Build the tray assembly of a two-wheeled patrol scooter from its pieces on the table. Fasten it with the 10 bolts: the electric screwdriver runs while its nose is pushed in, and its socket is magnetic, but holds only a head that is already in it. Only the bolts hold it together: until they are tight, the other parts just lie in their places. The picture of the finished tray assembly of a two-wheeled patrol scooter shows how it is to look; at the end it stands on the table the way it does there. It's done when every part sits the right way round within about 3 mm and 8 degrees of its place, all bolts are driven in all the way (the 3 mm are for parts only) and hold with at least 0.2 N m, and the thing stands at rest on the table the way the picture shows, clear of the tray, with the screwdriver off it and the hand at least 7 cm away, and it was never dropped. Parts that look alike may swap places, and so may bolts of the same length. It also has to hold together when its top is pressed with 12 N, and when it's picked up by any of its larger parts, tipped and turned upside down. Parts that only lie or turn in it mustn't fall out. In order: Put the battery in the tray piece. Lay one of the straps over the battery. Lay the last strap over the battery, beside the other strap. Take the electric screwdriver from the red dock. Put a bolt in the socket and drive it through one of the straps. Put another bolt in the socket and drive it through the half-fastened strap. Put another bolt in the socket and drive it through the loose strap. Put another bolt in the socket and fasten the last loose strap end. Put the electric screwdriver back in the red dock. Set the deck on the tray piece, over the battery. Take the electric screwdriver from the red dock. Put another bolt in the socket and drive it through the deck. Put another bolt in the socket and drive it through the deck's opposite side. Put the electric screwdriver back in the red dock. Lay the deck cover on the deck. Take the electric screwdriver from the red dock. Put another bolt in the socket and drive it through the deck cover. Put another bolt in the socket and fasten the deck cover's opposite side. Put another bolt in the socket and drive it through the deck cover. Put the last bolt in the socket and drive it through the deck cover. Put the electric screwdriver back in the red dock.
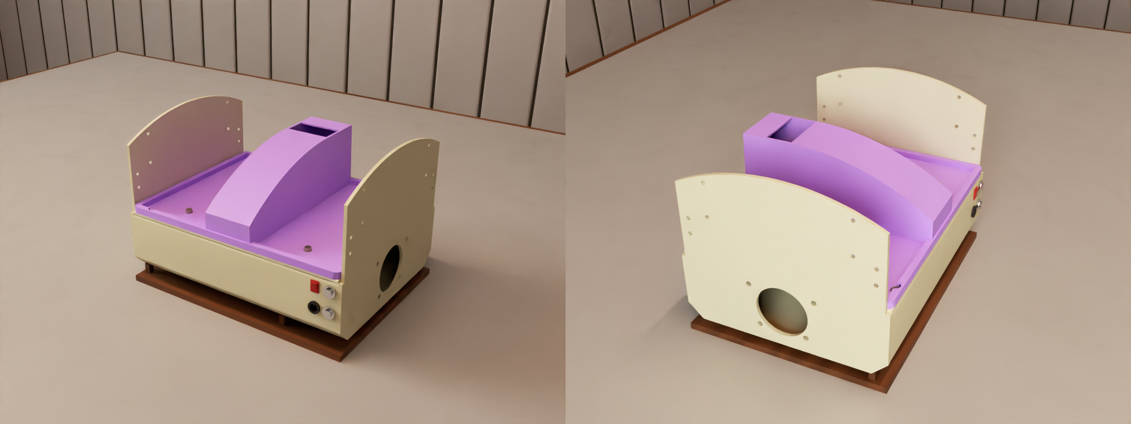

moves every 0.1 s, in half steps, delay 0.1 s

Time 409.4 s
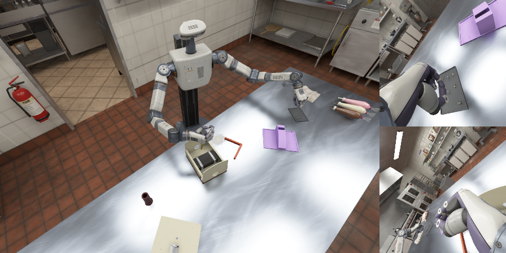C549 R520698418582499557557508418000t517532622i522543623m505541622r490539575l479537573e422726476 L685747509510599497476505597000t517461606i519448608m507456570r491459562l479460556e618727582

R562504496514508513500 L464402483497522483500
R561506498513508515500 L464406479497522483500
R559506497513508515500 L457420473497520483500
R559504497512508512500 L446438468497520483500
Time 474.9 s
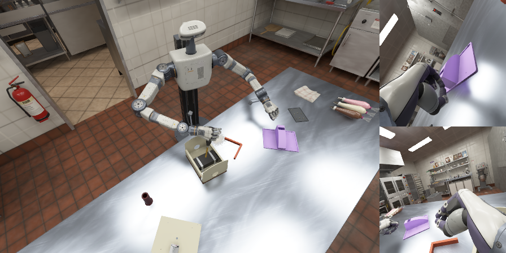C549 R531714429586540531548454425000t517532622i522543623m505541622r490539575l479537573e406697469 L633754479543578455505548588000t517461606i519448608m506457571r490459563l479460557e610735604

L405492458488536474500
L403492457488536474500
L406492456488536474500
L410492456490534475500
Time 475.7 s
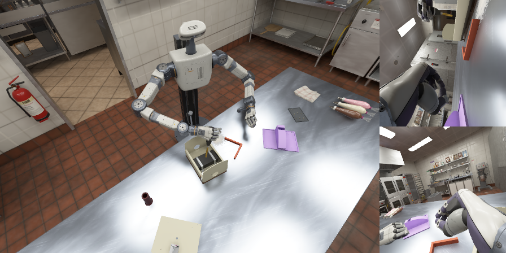C549 R531714429586540532548455425000t517532622i522543623m505541622r490539575l479537573e406697469 L593750459536550422565546560000t517461606i519448608m506457571r490459563l479460557e610737592

L413492459490534473500
L410492457490536473500
L412494456490536475500
L417494456490534475500
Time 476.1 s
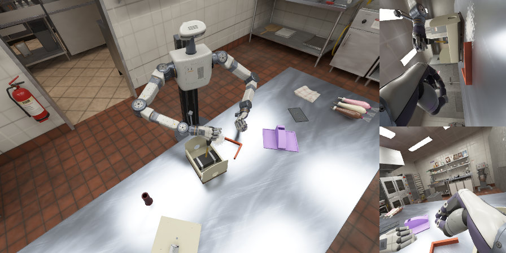C549 R531714429586540532548455425000t517532622i522543623m505541622r490539575l479537573e406697469 L570747448521536409588533533000t517461606i519448608m506457571r490459563l479460557e615731574

L417492452490534473500
L416490447489536473500
L422490450490534475500
L426492456491532476500
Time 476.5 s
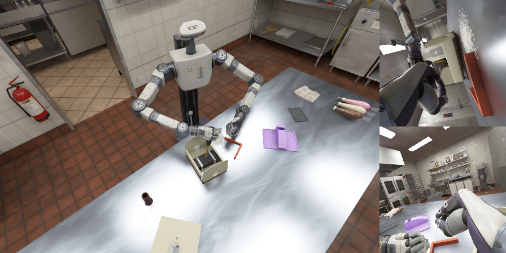C549 R531714429586540532548455425000t517532622i522543623m505541622r490539575l479537573e406697469 L554745438505526404598518510000t517461606i519449608m506457571r490459563l479460557e616723559

L435492465492528479500
L447492473494522484500
L462494482497516488500
L477498492499510493500
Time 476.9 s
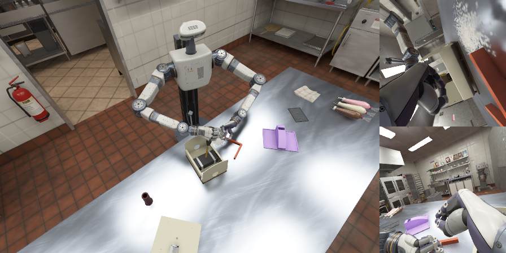C549 R531714429586540532548455425000t517532622i522543623m505541622r490539575l479537573e406697469 L540744431490521403600504491000t517461606i519449608m506457571r490459563l479460557e613713542

L490500498499504497500
hold
hold
hold
hold
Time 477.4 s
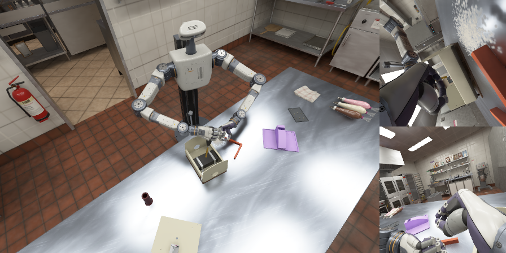C549 R531714429586540532548455425000t517532622i522543623m505541622r490539575l479537573e406697469 L538744430488521403599502488000t517461606i519449608m506457571r490459563l479460557e612710538

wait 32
R500496500
R505490503504496502500
R511482505511492501500
R521472508519488498500
R532464513529484496500
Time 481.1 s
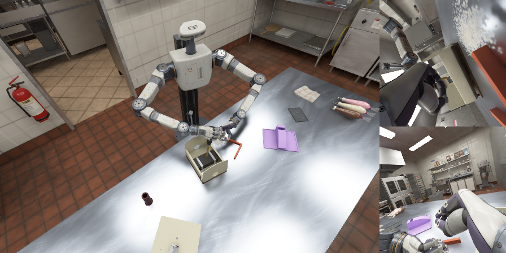C549 R532712429585538536550458425000t517532622i522543623m505541622r490539575l479537573e408694468 L538744430488521403599501488000t517461606i519449608m506457571r490459563l479460557e612710538

R543452520540478495500
R551442524546474495500
R552440525547472493500
R550448521543474494500
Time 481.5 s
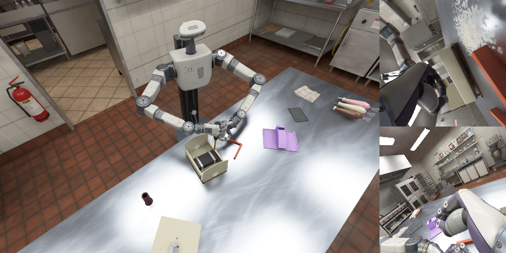C549 R541702434579520557561477424000t517532622i522543623m505541622r490539575l479537573e417686464 L538744430488521403599501488000t517461606i519449608m506457571r490459563l479460557e612710538

R542464518536480495500
R533480515529484496500
R521496512519490498500
R513508506511494501500
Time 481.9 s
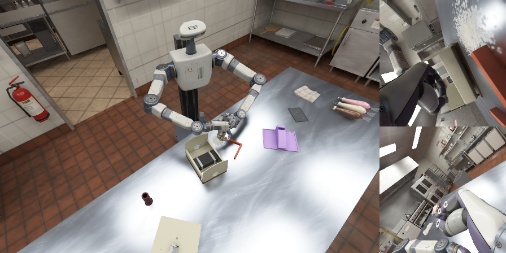C549 R550693439569498572572494431000t517532622i522543623m505541622r490539575l479537573e429683461 L538744430488521403599502488000t517461606i519449608m506457571r490459563l479460557e612710538

R505512503
R502514501500500500500
R500508500
R500504500
